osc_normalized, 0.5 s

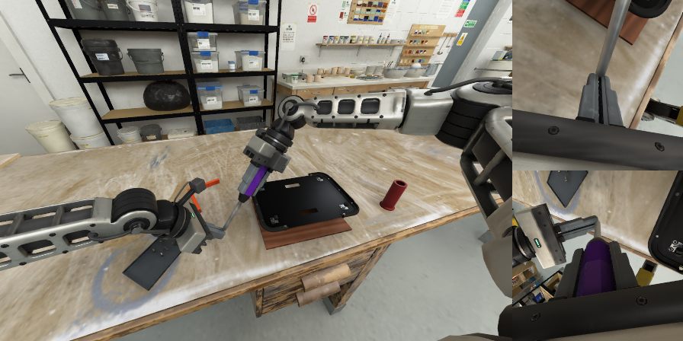R 438 -125 196, -16 59 -79, 21 -76 -61, 29. L 414 -35 95, 16 -60 -79, -97 -26 0, 2. Base. Head -20 35. Camera 123 -30 483, 77 -28 -57, -34 -94 0

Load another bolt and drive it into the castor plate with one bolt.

[0.002, -0.030, 0.040, 0.000, 0.000, 0.000, 1.00, 0.000, 0.000, 0.000, 0.000, 0.000, 0.000, 1.00, 0.000, 0.000, 0.000, 0.000, 0.000]
